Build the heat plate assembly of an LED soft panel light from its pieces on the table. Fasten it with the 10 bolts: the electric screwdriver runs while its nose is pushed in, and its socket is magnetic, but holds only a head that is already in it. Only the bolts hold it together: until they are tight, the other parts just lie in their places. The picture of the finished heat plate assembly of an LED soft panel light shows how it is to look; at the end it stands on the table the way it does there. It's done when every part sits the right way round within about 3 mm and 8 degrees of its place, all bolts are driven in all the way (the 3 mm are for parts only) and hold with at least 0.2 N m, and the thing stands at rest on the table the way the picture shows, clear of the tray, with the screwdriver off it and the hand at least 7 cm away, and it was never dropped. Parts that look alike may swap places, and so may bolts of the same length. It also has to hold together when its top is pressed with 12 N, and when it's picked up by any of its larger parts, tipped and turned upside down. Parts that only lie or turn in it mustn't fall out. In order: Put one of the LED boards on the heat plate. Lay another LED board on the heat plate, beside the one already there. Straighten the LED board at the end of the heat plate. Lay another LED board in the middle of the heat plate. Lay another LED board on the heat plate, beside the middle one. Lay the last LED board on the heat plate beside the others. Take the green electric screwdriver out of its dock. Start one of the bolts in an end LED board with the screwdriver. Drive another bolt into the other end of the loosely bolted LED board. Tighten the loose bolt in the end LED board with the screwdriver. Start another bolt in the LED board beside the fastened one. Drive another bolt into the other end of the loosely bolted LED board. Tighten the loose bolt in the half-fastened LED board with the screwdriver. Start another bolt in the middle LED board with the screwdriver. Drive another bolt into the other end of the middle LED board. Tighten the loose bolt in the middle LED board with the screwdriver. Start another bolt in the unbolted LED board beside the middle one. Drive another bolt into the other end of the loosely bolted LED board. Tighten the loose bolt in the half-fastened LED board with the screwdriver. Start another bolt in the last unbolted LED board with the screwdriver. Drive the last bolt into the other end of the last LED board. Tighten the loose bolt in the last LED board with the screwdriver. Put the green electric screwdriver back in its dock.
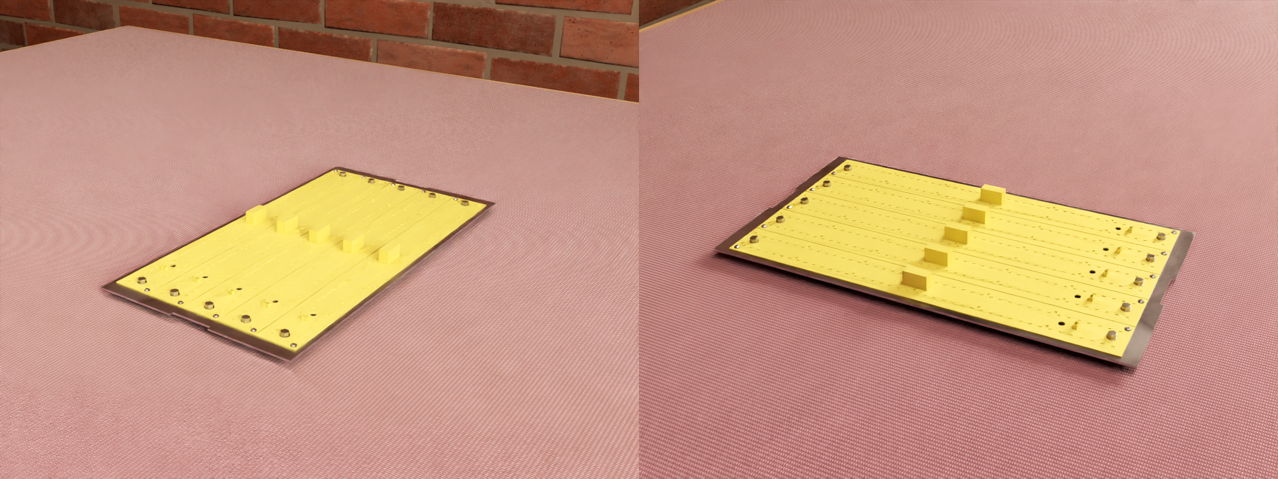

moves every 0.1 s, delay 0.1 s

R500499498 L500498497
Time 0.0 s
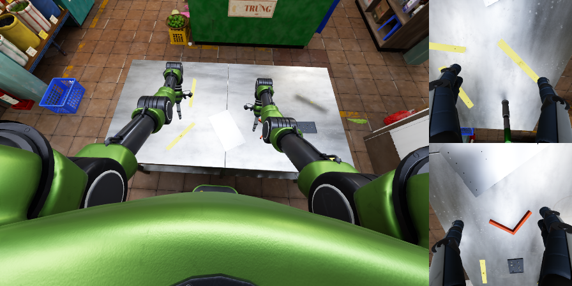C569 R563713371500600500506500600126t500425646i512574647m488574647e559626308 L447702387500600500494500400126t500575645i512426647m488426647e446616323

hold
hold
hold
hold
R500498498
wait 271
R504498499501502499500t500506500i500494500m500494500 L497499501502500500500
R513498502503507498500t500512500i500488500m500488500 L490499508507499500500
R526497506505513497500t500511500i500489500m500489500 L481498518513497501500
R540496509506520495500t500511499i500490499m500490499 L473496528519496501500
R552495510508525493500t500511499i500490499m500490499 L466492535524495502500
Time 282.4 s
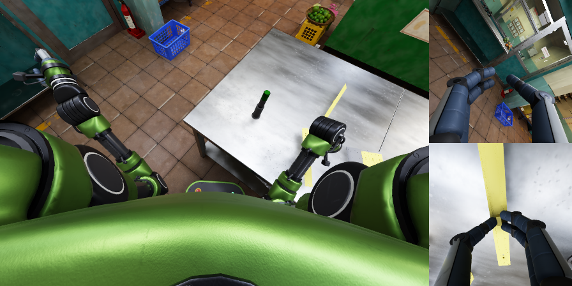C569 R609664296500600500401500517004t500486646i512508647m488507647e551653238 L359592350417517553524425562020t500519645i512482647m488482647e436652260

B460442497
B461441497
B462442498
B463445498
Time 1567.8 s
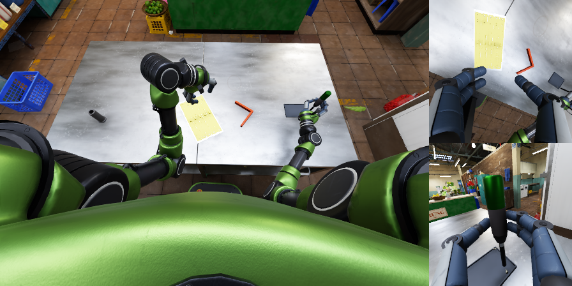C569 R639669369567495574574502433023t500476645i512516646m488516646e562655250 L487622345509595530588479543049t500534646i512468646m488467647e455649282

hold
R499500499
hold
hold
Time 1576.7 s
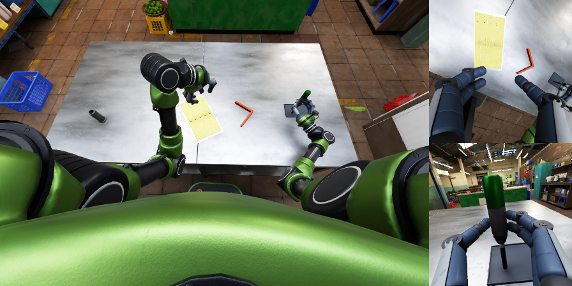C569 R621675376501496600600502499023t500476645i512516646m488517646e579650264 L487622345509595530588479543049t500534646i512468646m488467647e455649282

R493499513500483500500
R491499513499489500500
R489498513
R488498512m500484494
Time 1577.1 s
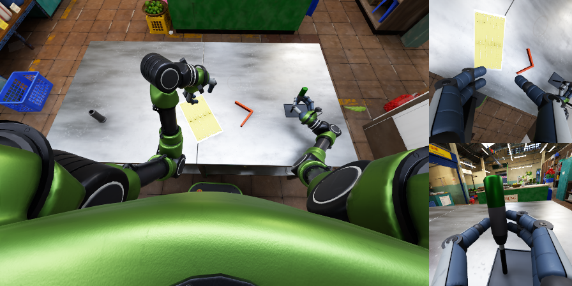C569 R619676381480497598598502520023t500476645i512516646m488516646e590642275 L487622345509595530588479543049t500534646i512468646m488467647e455649282

R489498511
R492498507
R495498504501500501500
hold
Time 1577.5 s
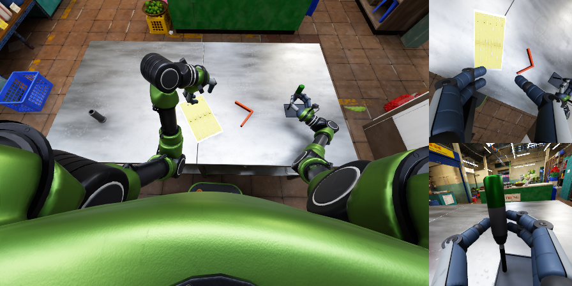C569 R616676384478498598598502522023t500476645i512516646m488516646e590641277 L487622344509595530588479543049t500534646i512468646m488467647e455649282

R499497500
R499495499
R499493499
R499490499
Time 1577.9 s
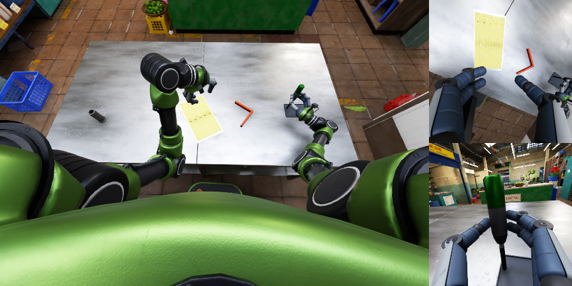C569 R615675385478497597597502522023t500476645i512516646m488517646e590641278 L487622344508595530588479543049t500534646i512468646m488467647e455649282

R500488499
R499487499
R499487499
R498490499
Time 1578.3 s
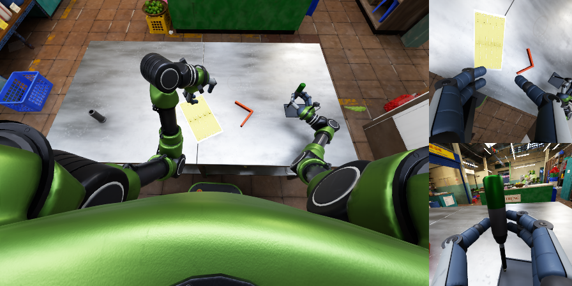C570 R615672385478497597597502522023t500476645i512516646m488517646e589642276 L487622344509595530588479543049t500534646i512468646m488467647e455649282

R499493499
hold
hold
R499498499
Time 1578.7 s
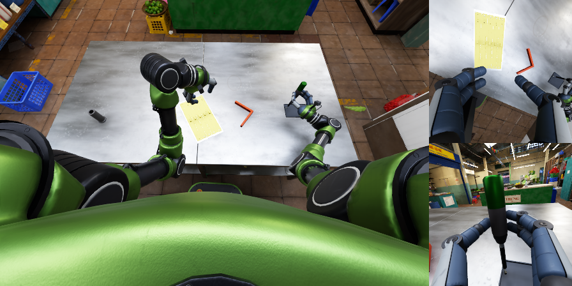C570 R615670385478497597597503522023t500476645i512516646m488517646e588643276 L487622344509595530588479543049t500534646i512468646m488467647e455649282

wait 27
Rt500521492
hold
hold
hold
hold
hold
hold
hold
hold
hold
hold
hold
hold
Ri500482492
hold
hold
Ri500482493
hold
hold
hold
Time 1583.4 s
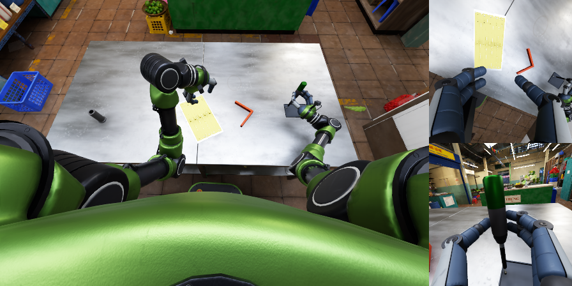C570 R615670385478497597597502522023t500476645i512516646m488517646e588643275 L487622344509595530588479543049t500534646i512468646m488467647e455649282

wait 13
R498497499500500499500
R497491498500499497500
R494486497501498494500
R488488496502497488500
R483494494503496483500
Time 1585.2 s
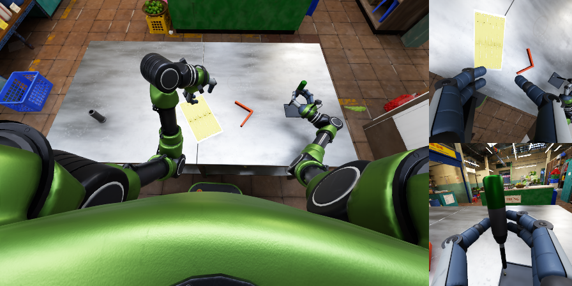C570 R614668385477497597597500523023t500476645i512516646m488517646e587644275 L487622344508595530588479543049t500534646i512468646m488467647e455649282

R479499493503494479500
R479502492504493478500
R479504492504492477500
R479506492504491477500m500484494
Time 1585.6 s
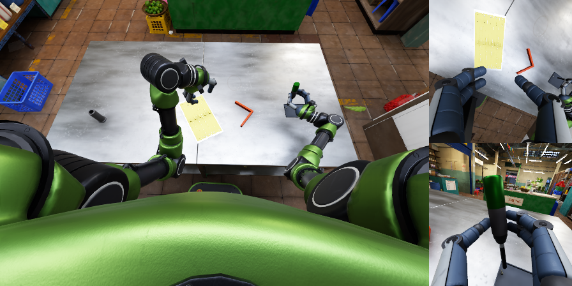C570 R607668382470500595592474529023t500476645i512516646m488517646e583646272 L487622344509595530588479543049t500534646i512468646m488467647e455649282

R480508491504490478500
R481509490504489478500
R483510490504489478500
R484511490504489479500
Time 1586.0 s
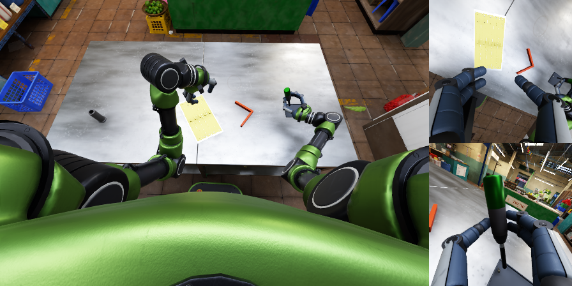C570 R601671379459505591578450537023t500476645i512516646m488517646e581647271 L487622344508595530588479543049t500534646i512468646m488467647e455649282

R486511490504488479500
R488511489504487479500
R490512488504487479500
R491513487503487480500
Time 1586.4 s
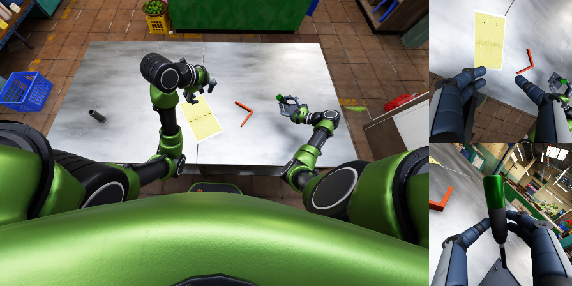C570 R596675376449512585557431544023t500476645i512516646m488517646e580648270 L487622344509595530588479543049t500534646i512468646m488467647e455649282

R492514487503486480500
R494513487503485480500
R495514487503485481500
R497513487502485481500
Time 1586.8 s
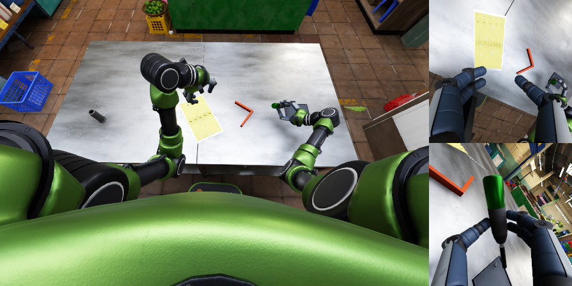C569 R594680372440520578535419548023t500476645i512516646m488517646e579648270 L487622344509595530588479543049t500534646i512468646m488467647e455649282

R499513486502484482500
R501513485502483482500
R503513485502483482500
R505513485501483482500
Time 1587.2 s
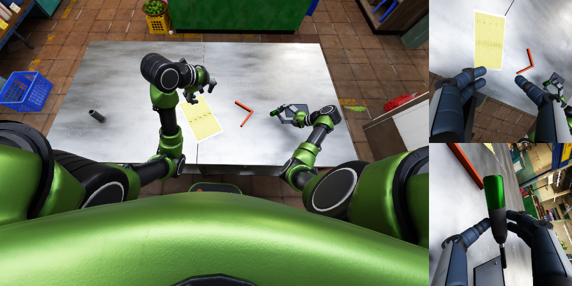C570 R594686367432534565504413549023t500476645i512516646m488517646e579648271 L487622344509595530588479543049t500534646i512468646m488467647e455649282

R507511486500483482500
R507510487500483483500
R508509487500482483500
R510508488499482483500
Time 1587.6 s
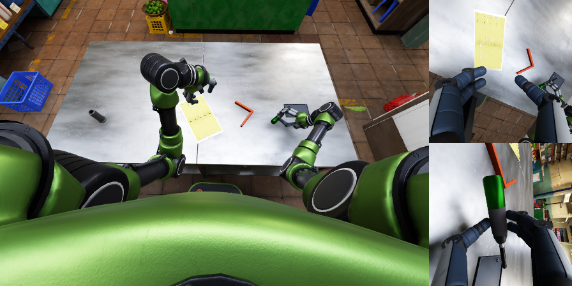C570 R596691362428546552479414547023t500476645i512516646m488517646e579647273 L487622344509595530588479543049t500534646i512468646m488467647e455649282

R511506488499482483500
R511504489498482484500
R512504490497481484500
R514503491497481484500
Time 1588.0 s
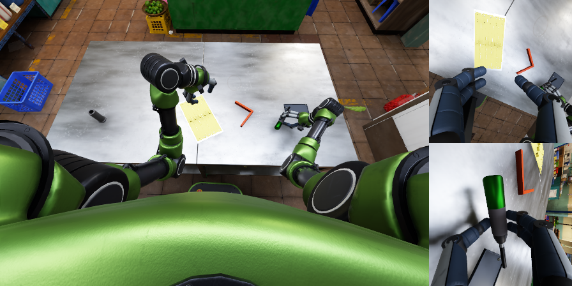C570 R600694358430562534451422540023t500476645i512516646m488517646e580646275 L487622344509595530588479543049t500534646i512468646m488467647e455649282

R515502492496481484500
R516500493496481485500
R516498494495481485500
R516496495495481485500
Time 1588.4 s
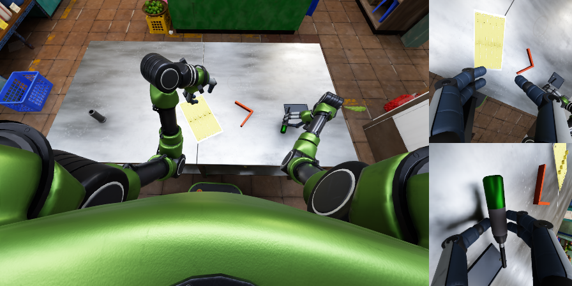C570 R605696355436576516430435529023t500476645i512516646m488517646e580644279 L487622344509595530588479543049t500534646i512468646m488467647e455649282

R516494495494482485500
R515494496493482485500
R515493498493482485500
R515492499492481486500
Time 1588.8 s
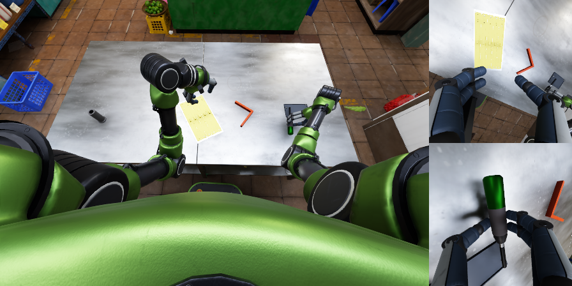C570 R611695353449586497415450516023t500476645i512516646m488517646e580642283 L487622344508595530588479543049t500534646i512468646m488467647e455649282

R515491500491482486500
R514489501490482486500
R513488502490483486500
R511486503490483486500
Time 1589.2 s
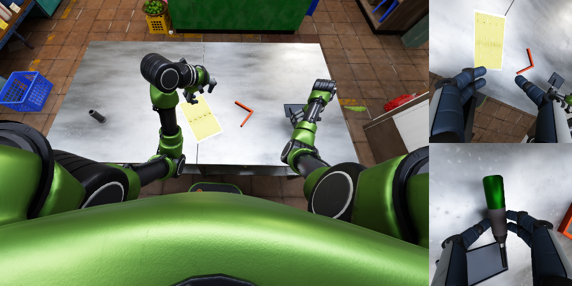C570 R617692353467592478406466501023t500476645i512516646m488517646e580640288 L487622344508595530588479543049t500534646i512468646m488467647e455649282

R510486505489483486500
R509486506488484486500
R508485507488485486500
R506486506489486487500
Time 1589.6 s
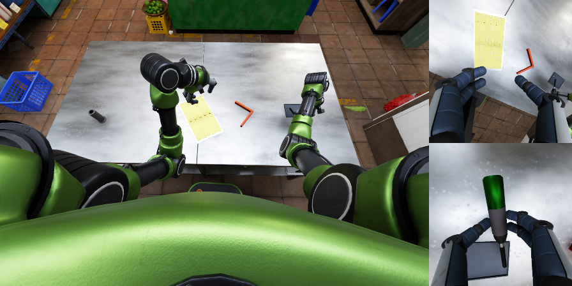C570 R622688354488591461403481486023t500476645i512516646m488517646e578637293 L487622344508595530588479543049t500534646i512468646m488467647e455649281

R504488506490488489500
R502492506491490491500
R501501504494494494500
R500509502
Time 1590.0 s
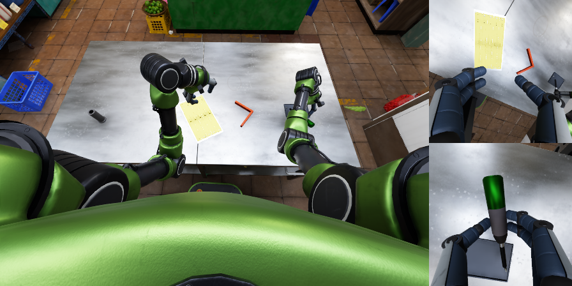C570 R624685356505586450404490474023t500476645i512516646m488517646e575635297 L487622344509595530588479543049t500534646i512468646m488467647e455649281

hold
R499504499
R499500499
hold
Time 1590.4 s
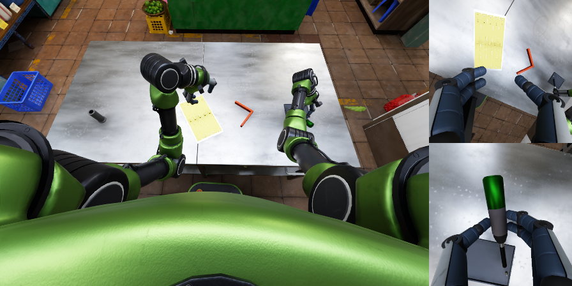C570 R624688357507586449404491473023t500476645i512516646m488517646e575634298 L487622344509595530588479543049t500534646i512468646m488467647e455649281

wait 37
R499499500
R497501503501500500500
R495503507502500500500
R493505512
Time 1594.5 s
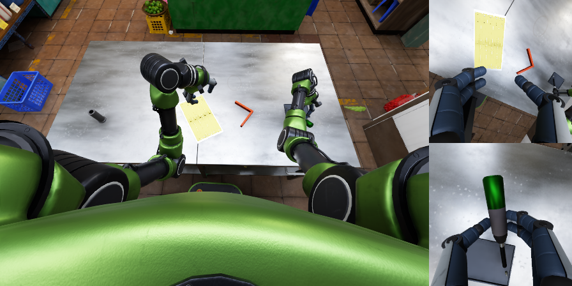C570 R624688358507586449404492472023t500476645i512516646m488517646e575634299 L487622344509595530588479543049t500534646i512468646m488467647e455649281

R493506514
R494503514
R494500512
R494498510
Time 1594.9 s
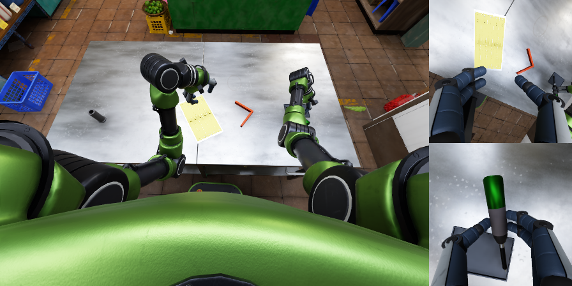C570 R622691362507586450404492472023t500476645i512516646m488517646e575630303 L487622344509595530588479543049t500534646i512468646m488467647e455649281

R494498508
R496499505
R497499504
hold
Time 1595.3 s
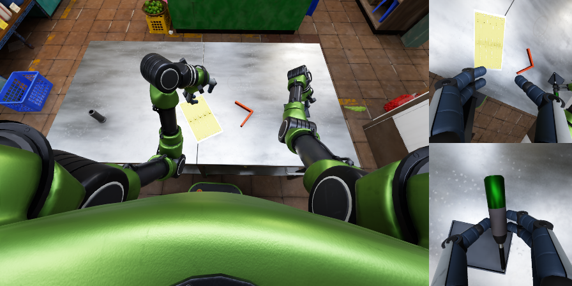C570 R620691365507587450404492473023t500476645i512517647m488516646e575628306 L487622344509595530588479543049t500534646i512468646m488467647e455649281

R498498501
Rm500485494
hold
hold
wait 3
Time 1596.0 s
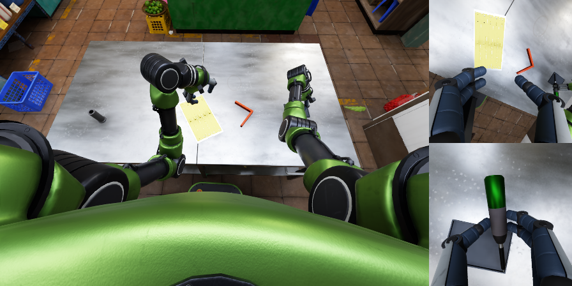C570 R620691366507586450404492473023t500476645i512517647m488516646e575627307 L487622344509595530588479543049t500534646i512468646m488467647e455649282

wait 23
Ri500481492
R499499500500499501500
R499499501500498501500m500485495
hold
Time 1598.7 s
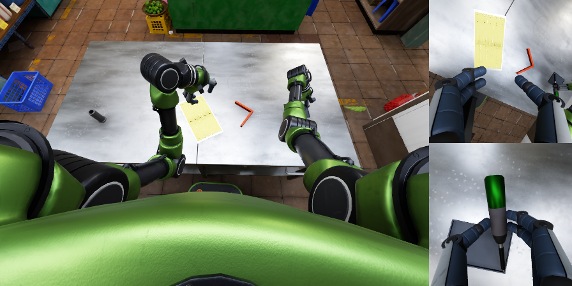C570 R620691366507586450404492473023t500476645i512517647m488516646e575627307 L487622344509595530588479543049t500534646i512468646m488467647e455649282

R498499502501498500500
R497500502
R497502502502499500500
R497503501503499501500
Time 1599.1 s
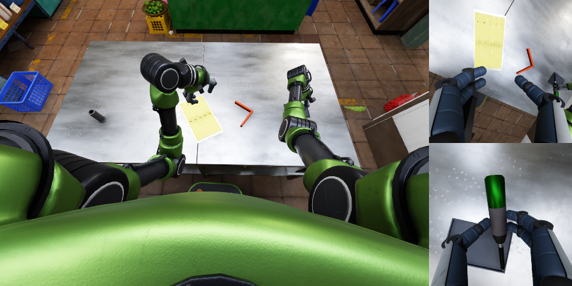C569 R620691366507587451405492471023t500476645i512517647m488516646e575627307 L487622344509595530588479543049t500534646i512468646m488467647e455649282

R498503500504499502500
R499503499504499502500
R499503500505500502500
R498503500505500502500
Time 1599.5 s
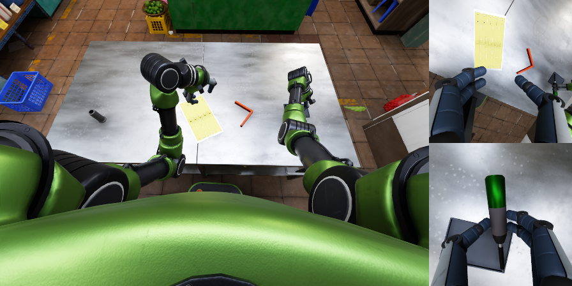C569 R620692366506589454405491471023t500476645i512517647m488516646e575629305 L487622344509595530588479543049t500534646i512468646m488467647e455649282

R498503499505500502500
R498502499504499502500
R498502500504499502500
R498502500504499502500
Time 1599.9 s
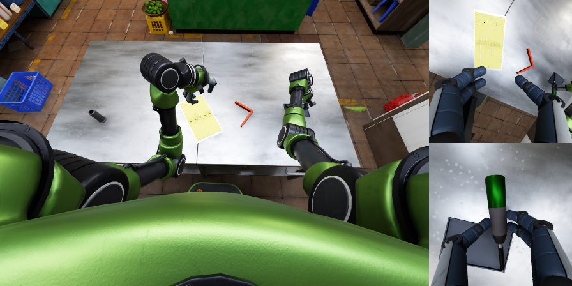C569 R620694366504591458405491471023t500476645i512517647m488516646e575632302 L487622344509595530588479543049t500534646i512468646m488467647e455649282

R498502500504499501500
R498501500504499501500
R498500499
R499498498500499500500
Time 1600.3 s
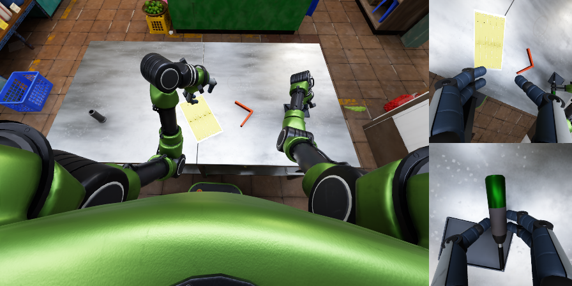C569 R620695365503593463405491470023t500476645i512517647m488516646e574634299 L487622344509595530588479543049t500534646i512468646m488467647e455649282

R499494497498500500500
R500492497496500499500
R500489496495500498500
R501486494493500497500
